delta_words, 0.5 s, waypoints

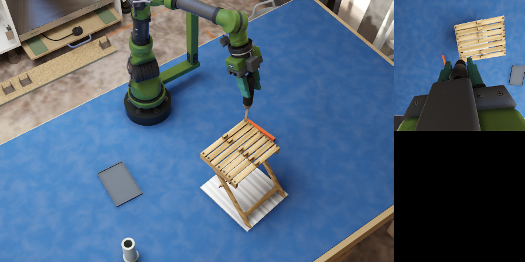R 159 1237 1043, 25 92 -29, -73 -2 -68, 34. Camera 1605, 0 81 59, 100 0 0

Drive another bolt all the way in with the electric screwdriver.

R down 4 tipaway 0 close 33
